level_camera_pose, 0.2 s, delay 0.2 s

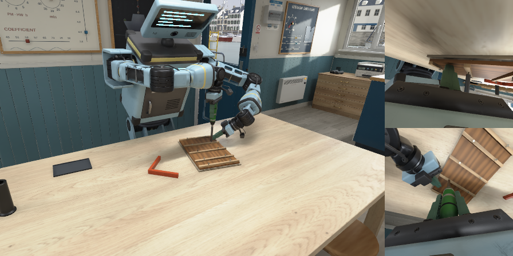R 120 382 1160, 0 100 0, -43 0 -90, 30. L 137 531 1207, -76 63 14, -18 0 -98, 0. Base. Camera 1321, 1 37 93, 100 -3 0
R530596540500600500457500410030 L534633552424563514482500402000 B500500500

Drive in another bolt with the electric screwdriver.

R531596540500600500457500410000 L534634552424564514482500402000
